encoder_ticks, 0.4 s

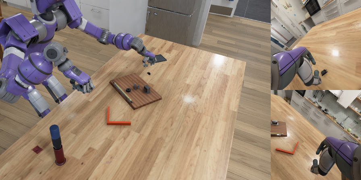R joints 78 54 -17 115 63 -99 23, 514 -285 1037, 0 0 -100, 98 18 0, 10, tips 17 29 107, 18 65 108, 7 43 75, -10 40 66. L joints 65 42 -26 88 13 -89 65, 591 402 826, 3 3 -100, -61 -79 -4, 12, tips 17 -26 106, 18 -63 106, 6 -43 71, -10 -40 63. Torso joints 383. Base. Camera 1028 -965 1717, -28 74 -62, 91 41 8
2940,2667,1859,3352,2764,919,2306,10,17,29,107,18,65,108,7,43,75,-10,40,66,2782,2520,1756,3048,2198,1032,2792,12,17,-26,106,18,-63,106,6,-43,71,-10,-40,63,383,0,0,2048

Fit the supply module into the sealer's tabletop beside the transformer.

2940,2667,1859,3352,2764,919,2306,9,17,30,107,18,65,108,7,43,75,-10,40,66,2788,2505,1749,3017,2168,1037,2817,11,17,-28,106,17,-66,108,6,-42,73,-10,-40,66,383,0,0,2048
